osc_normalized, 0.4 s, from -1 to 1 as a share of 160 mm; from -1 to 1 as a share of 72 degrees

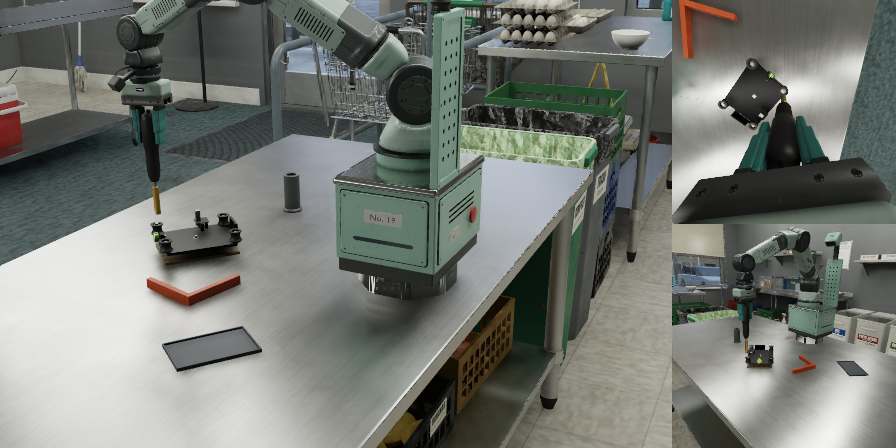R 573 66 248, -1 0 -100, 98 18 -1, 34. Camera -629 1469 713, 44 -83 -35, -88 -47 -2

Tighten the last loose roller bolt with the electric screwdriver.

[-0.004, 0.008, -0.020, 0.000, 0.000, 0.004, 0.49]
